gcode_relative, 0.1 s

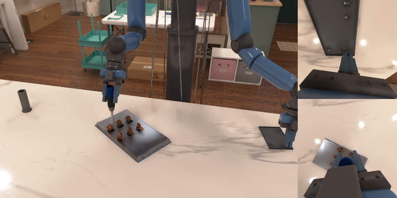R 502 -210 179, 52 1 -85, 0 -100 -1, 35. L 420 523 25, 26 0 -97, 1 100 0, 3. Camera 1369 166 747, -83 -20 -52, -24 97 0

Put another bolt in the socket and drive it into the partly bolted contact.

T1 G91 G1 X0.0 Y0.0 Z0.0 A0.0 B0.0 C0.0 S0.4
T2 G91 G1 X-1.2 Y-7.2 Z10.1 A-0.7 B0.8 C1.0 S5.4
